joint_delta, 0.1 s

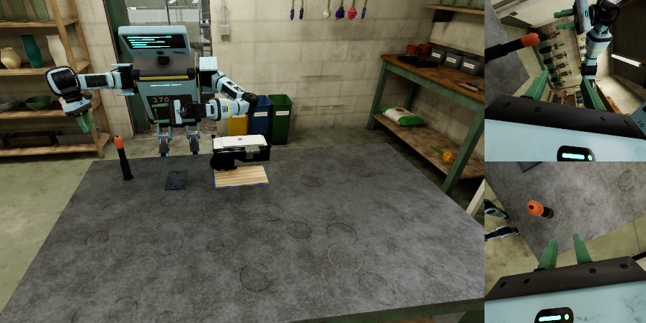R joints 133 40 -84 68 -78 95 -47, 630 -279 1061, 12 21 -97, 98 -21 7, 31. L joints 100 42 -74 111 -31 22 -9, 492 -18 1055, 7 -100 0, -49 -4 87, 62. Torso joints 373. Base. Camera 1793 260 1593, -84 9 -54, 11 99 0

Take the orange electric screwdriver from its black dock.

R477539519483520462561500 L448435519441423493371500 B500500500
